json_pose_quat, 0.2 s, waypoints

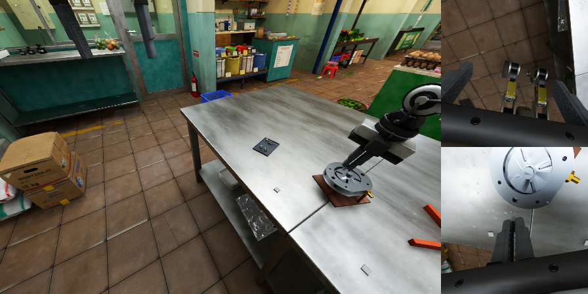R 444 -371 149, 11 18 -98, -69 -69 -20, 5. L 459 188 429, 0 0 -100, -1 -100 0, 110. Base. Head 0 40. Camera 125 0 480, 77 0 -64, 0 -100 0
{"right": {"position": [0.444, -0.371, 0.149], "rotation": [0.103, -0.920, 0.377, -0.017], "gripper": 0.005}, "left": {"position": [0.459, 0.188, 0.429], "rotation": [0.001, 1.000, -0.003, -0.001], "gripper": 0.110}, "base": [0.000, 0.000, 0.000], "head": [0.002, 0.699]}

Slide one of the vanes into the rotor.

{"right": {"position": [0.460, -0.382, 0.143], "rotation": [0.117, -0.837, 0.534, -0.002], "gripper": 0.000}, "left": {"rotation": [0.001, 1.000, -0.004, -0.002]}, "base": [0.000, 0.000, 0.001]}
